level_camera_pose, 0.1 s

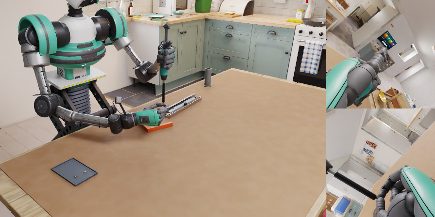R 12 506 1181, 61 -17 78, 78 -4 -62, 0, tips 18 40 106, 19 52 108, 7 45 63, -10 43 56, -22 41 51. L -33 285 1132, -67 -3 -74, -75 1 67, 0, tips 65 -96 79, 21 -45 80, 5 -43 81, -11 -36 77, -29 -50 77. Base. Camera 658, 0 41 91, 100 -1 0
R503627545561483578578496438000t500500500i500500500m500500500r500500500l500500500 L492571533433497426425501567000t500500500i500500500m500500500r500500500l500500500 B500500500

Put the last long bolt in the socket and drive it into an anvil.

R503626545561483578578496438000t503516489i504484488m500499501 Li500499498m500499497r500499496
